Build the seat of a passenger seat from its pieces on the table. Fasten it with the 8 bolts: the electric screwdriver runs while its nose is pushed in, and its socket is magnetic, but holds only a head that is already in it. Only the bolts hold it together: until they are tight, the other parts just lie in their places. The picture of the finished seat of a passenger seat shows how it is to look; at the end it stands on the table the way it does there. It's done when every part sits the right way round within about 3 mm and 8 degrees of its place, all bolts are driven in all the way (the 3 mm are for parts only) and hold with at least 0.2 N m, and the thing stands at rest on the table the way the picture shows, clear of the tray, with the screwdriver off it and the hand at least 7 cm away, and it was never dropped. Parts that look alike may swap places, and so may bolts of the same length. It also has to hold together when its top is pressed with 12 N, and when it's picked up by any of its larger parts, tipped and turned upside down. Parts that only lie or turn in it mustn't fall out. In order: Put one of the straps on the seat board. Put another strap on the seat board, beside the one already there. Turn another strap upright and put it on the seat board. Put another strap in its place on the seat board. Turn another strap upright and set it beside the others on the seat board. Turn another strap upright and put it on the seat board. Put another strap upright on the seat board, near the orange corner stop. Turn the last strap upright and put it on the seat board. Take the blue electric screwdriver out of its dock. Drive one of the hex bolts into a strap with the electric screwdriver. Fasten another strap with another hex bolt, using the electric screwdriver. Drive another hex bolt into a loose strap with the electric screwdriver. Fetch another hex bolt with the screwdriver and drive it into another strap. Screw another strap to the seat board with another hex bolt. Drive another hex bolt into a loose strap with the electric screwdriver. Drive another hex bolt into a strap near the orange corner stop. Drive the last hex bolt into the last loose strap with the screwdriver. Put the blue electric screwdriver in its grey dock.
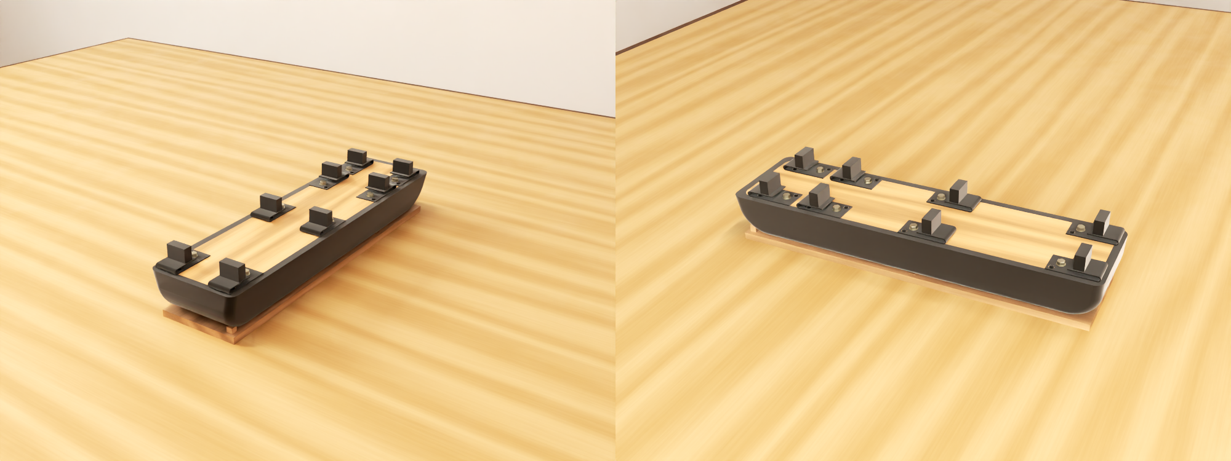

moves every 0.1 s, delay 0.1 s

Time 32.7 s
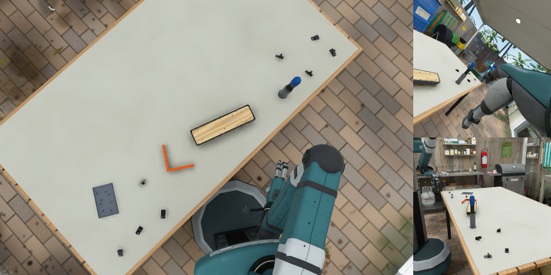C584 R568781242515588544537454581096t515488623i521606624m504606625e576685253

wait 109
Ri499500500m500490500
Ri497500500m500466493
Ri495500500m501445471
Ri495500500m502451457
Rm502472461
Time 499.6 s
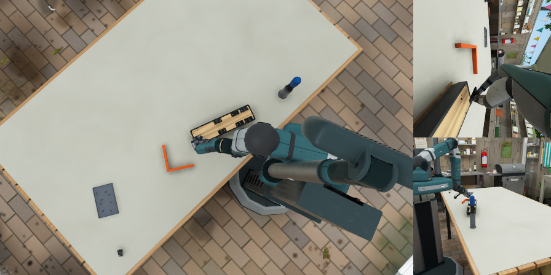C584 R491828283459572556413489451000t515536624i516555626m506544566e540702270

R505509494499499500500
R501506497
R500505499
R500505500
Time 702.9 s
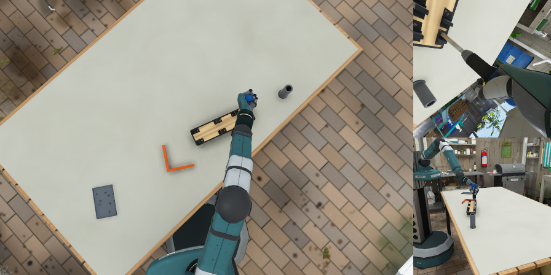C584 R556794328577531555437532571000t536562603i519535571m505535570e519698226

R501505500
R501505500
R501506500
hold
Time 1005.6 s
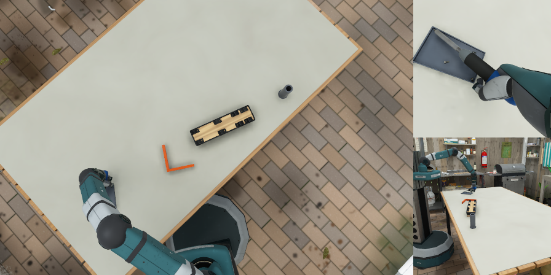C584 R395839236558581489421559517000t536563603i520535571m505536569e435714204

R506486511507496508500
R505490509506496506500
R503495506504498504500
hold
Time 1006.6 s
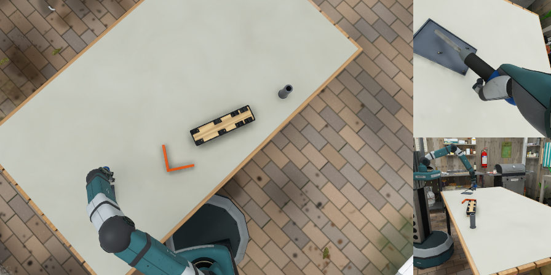C584 R397834242548588502413547517000t536563603i520535571m505536569e440705204

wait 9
Rm500509484
hold
hold
hold
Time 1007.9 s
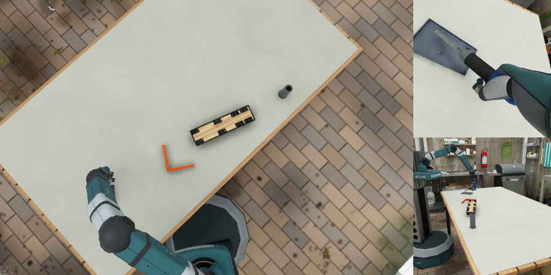C584 R397834242548588501414547517000t536563603i520535571m505536569e440705204

hold
Rm501509484
hold
hold
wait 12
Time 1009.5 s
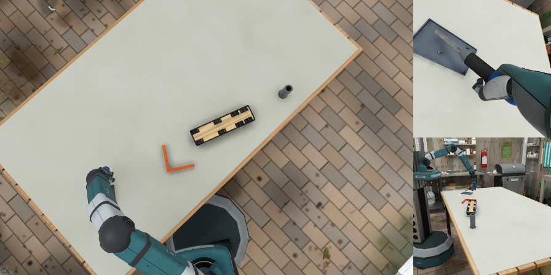C584 R397834242548588501414547517000t536563603i520535571m505536569e440705204

hold
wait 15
Rm501509485
hold
hold
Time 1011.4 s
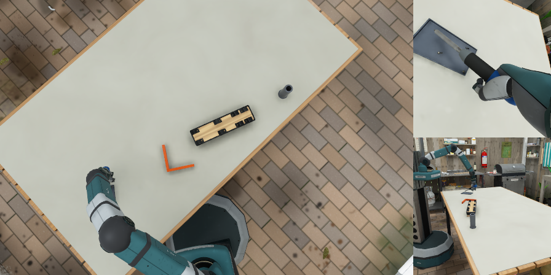C584 R397834242548588501414547517000t536563603i520535571m506536569e440705204

hold
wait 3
R500497499
R503493501500500501500
R509488504501500502500
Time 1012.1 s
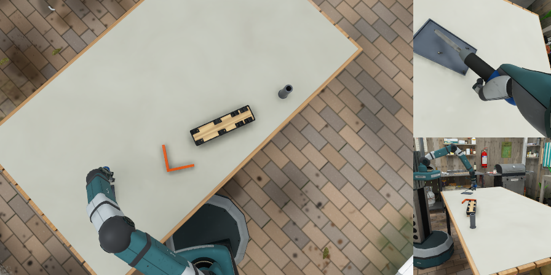C584 R397833242548588502413547517000t536563603i520535571m506536569e440705204

R518481508503500503500
R526477513504500504500
R534476517506500504500
R540477520507500504500
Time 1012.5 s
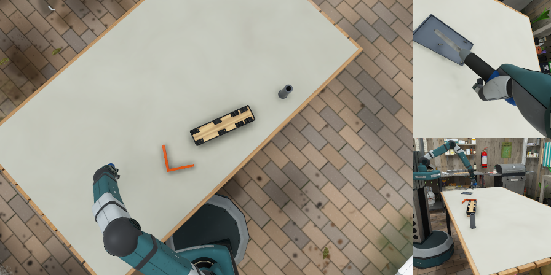C584 R406826247544589507412542520000t536563603i520535571m506536569e446696205

R542480522508500504500
R543482523509501504500
R543483524509501503500
R544483525510501503500
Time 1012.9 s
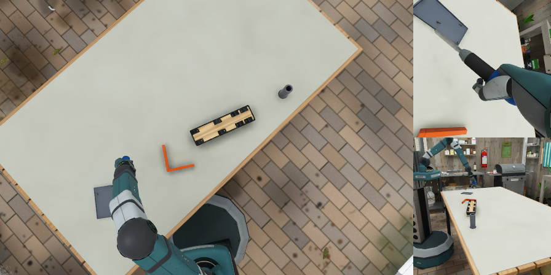C584 R424817257539590518410534526000t536563603i520535571m506536569e458686206

R545483525510502502500
R545483525510502501500m500509484
R544483524511502500500
R544483523511502500500
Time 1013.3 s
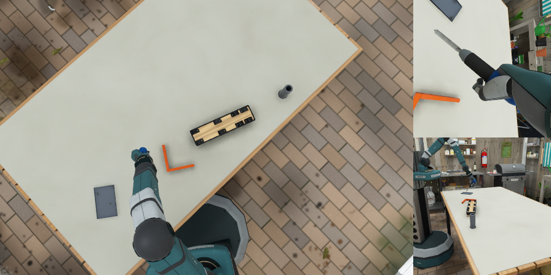C584 R443810268538587531410527533000t536563603i520535571m505536569e469679207

R545483524511502499500
R545483526511502498500
R545484526510503497500
R546484525511503497500
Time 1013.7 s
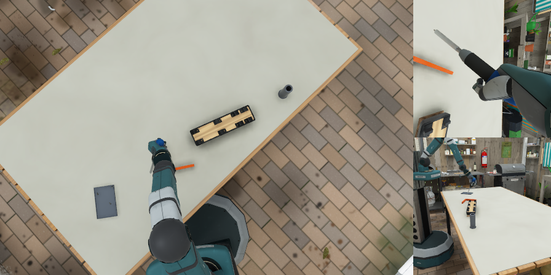C584 R462803279541580544411523540000t536563603i520535571m505536569e479675207

R547484524511503496500
R546484524511503495500
R545484524511503495500
R545485523511503494500
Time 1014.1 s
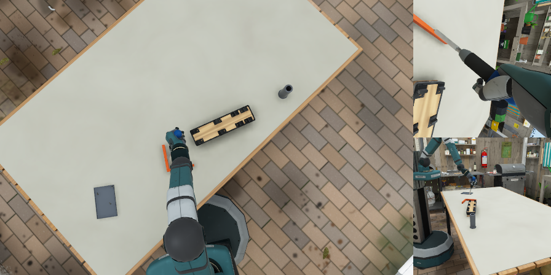C584 R481796290548569555415521548000t536563603i520535571m505536569e488674208

R544486524510503493500
R544486525510503493500
R543484526510503492500
R543483525510503492500
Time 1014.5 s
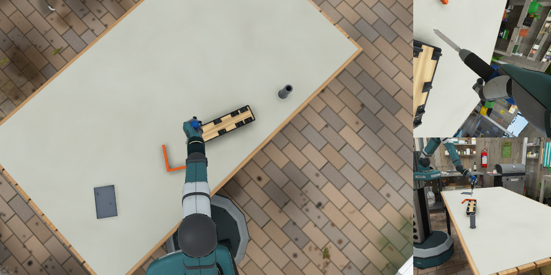C584 R500790301556555562419521555000t536563603i520535571m505536569e496675210

R543485526510503492500
R542489525509503491500i501510487m501509485
R540496524508502491500
R535502521507502492500
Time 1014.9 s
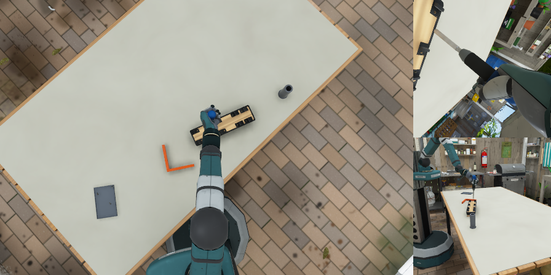C584 R518783312565538566424523561000t536563603i519535571m505536569e503678213

R526510515505502494500
R516514509503501497500
R507512504
R502507501500500500500
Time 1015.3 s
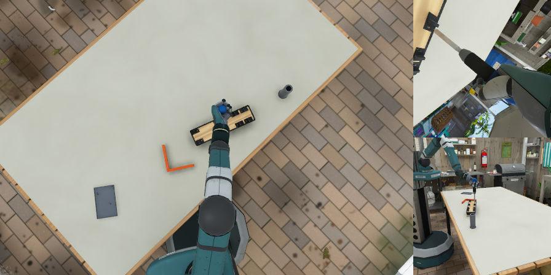C584 R528788318569528567428525564000t536563603i519535571m506536569e507686220

R500503499500500500500
hold
R499500500
hold
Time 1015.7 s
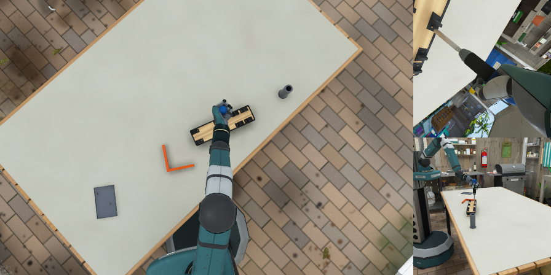C584 R529789317569527567428525565000t536563603i519535571m506536569e508687221

hold
Ri502510487
hold
hold
R499499500
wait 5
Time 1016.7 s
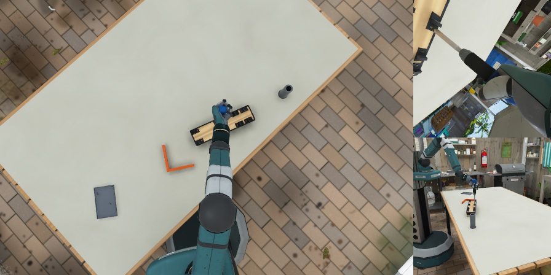C584 R529789318569527567428525565000t536563603i520535571m506536569e508688221

hold
hold
hold
hold
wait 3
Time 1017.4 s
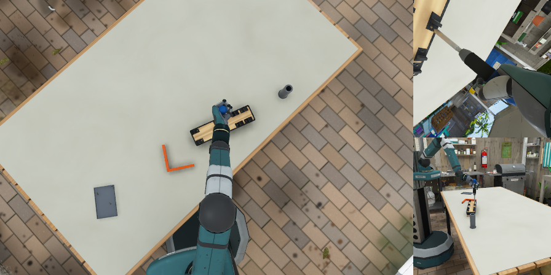C584 R529789318569527567428525565000t536563603i520535571m506536569e508688221

hold
Rm500509484
hold
hold
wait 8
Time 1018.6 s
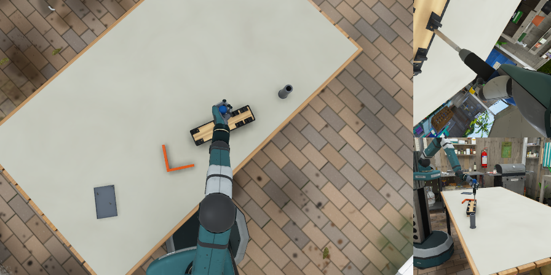C584 R529789318569527567428525565000t536563603i520535571m505536569e508688221

hold
Ri501510487
hold
Rm501509485
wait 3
R499500499
R499502499
R499504500
R499505500
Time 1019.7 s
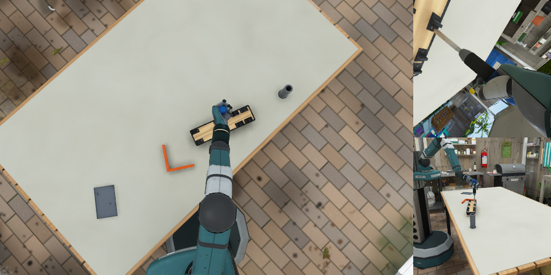C584 R529790317569527567428525565000t536563603i519535571m505536569e508688221

R499505499
R498505499
R499503499
R499501500
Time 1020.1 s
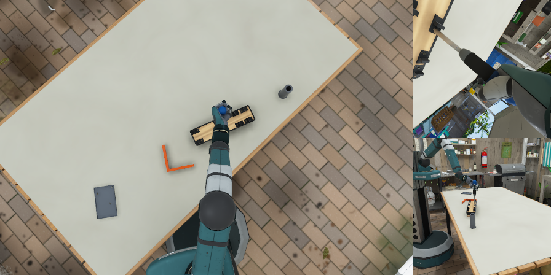C584 R528792317569527567428525565000t536563603i519535571m505536569e508690223

Ri502510487
hold
hold
hold
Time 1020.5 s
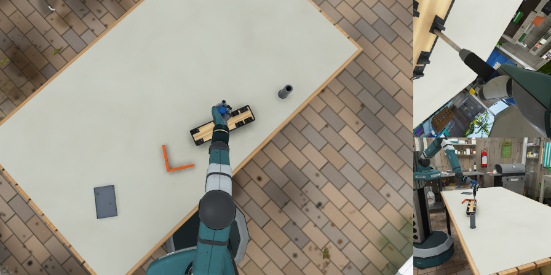C584 R528792317569527567428525564000t536563603i520535571m506536569e508690223

hold
Rm501509484
hold
hold
hold
hold
hold
Rm500509484
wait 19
Ri501510487
hold
hold
hold
hold
Rm501509485
hold
hold
hold
R500500499
hold
R500501500
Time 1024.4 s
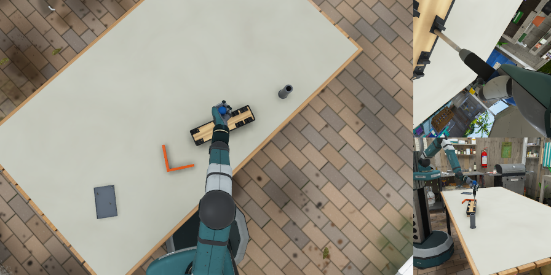C584 R528793317569527567428525565000t536563603i519535571m506536569e508690223

hold
R499501500
R498501498
R496501496i502510487
R501501498
R508501502500501500500
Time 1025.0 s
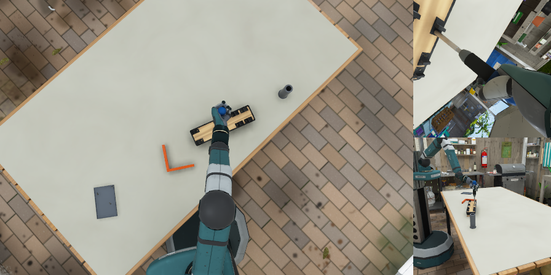C584 R528793317569528567427525564000t536563603i519535571m505536569e508690223

R503501504
R493501505500499500500
R494501499
R502501492500500500500
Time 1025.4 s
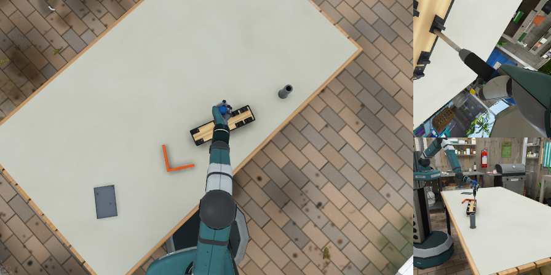C584 R528793318569528567427524564000t536563603i520535571m506536569e508690223

R506501496500501501500
R505501506
R501501507
R498501500
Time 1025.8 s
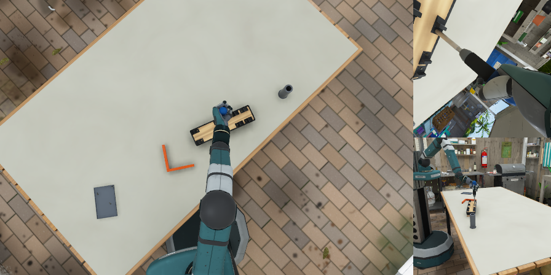C584 R529793318569528567428524565000t536563603i520535571m506536569e508690223

R498502497
R500503499
R500505500
R501505500
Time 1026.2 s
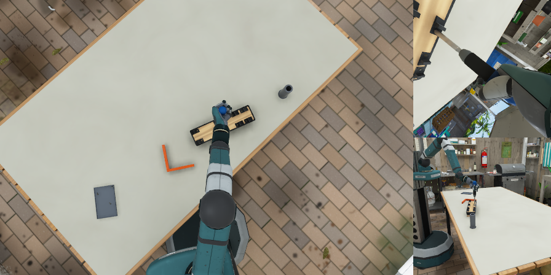C584 R529793318569528567428524565000t536563603i520535571m506536569e508691223

R501505500
R501505500
R501505500
R501505500
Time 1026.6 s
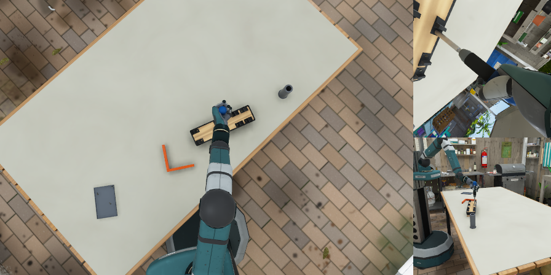C584 R529794318569528567428524565000t536563603i520535571m506536569e508691224

R501506500
R502507500
R502507499
hold
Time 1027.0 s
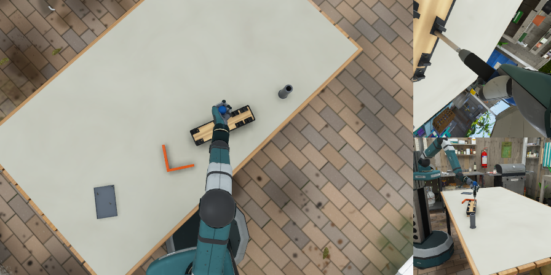C584 R528794318569529566428524565000t536563603i520535571m505536569e508691224

hold
hold
hold
hold
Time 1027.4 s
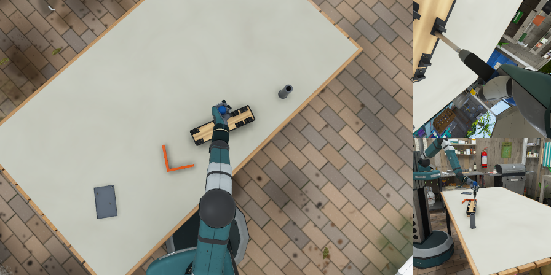C584 R528795318569529566428524565000t536563603i519535571m505536569e508691224

hold
hold
hold
hold
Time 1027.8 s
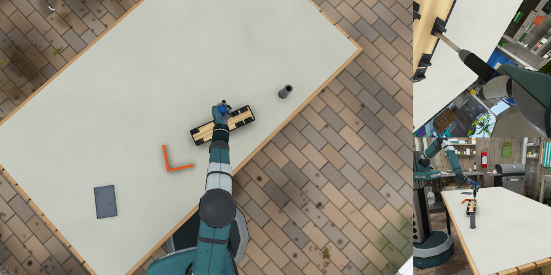C584 R528795318569529566428525564000t536563603i519535571m505536569e508692224

hold
hold
hold
hold
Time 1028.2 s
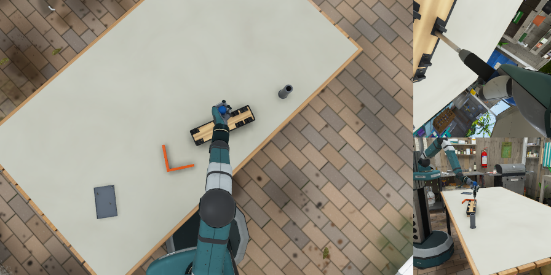C584 R528795318569529566428524565000t536563603i519535571m505536569e508692224

hold
hold
hold
hold
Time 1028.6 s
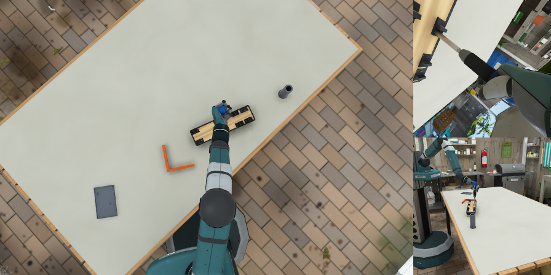C584 R528795318569529567428524564000t536563603i519535571m505536569e508692224

R504505499
hold
hold
hold
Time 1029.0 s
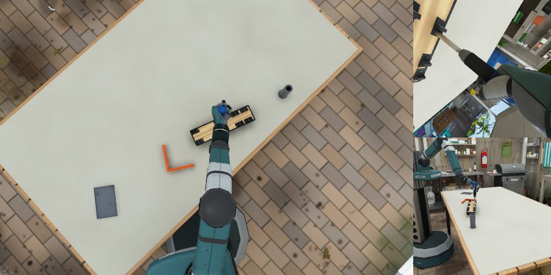C584 R528795318569529567428524565000t536563603i519535571m505536569e508692224

hold
hold
Rm501509484
hold
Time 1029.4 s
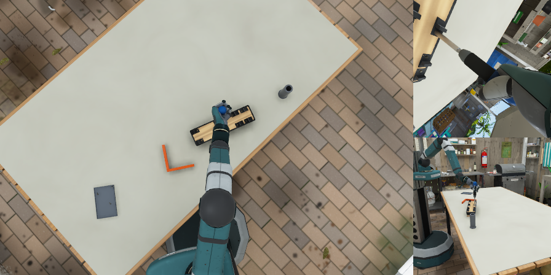C584 R528795318569529566428524565000t536563603i519535571m505536569e508692224

hold
hold
hold
hold
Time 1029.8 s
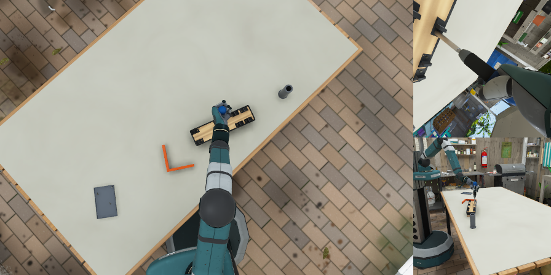C584 R528795318569529566428524565000t536563603i519535571m505536569e508692224

hold
R502504499
R502503498
R501501498
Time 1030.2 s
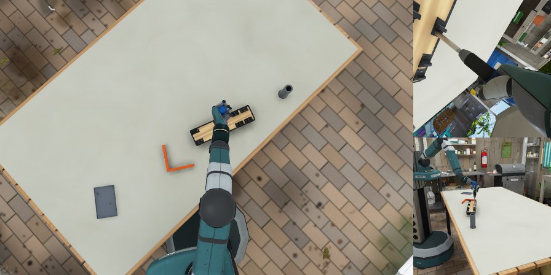C584 R528795318569529566428524565000t536563603i519535571m505536569e508692224

R500499497
R501498497501500500500
R503499498501501502500m501509485
R508501500499503505500
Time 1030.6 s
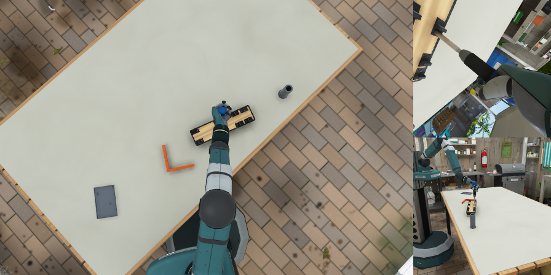C584 R528794317569528567428524565000t536563603i520535571m505536569e508691223

R513504502496506508500i502510487
R516505504495507510500
R518507505494508511500
R517508504493508512500
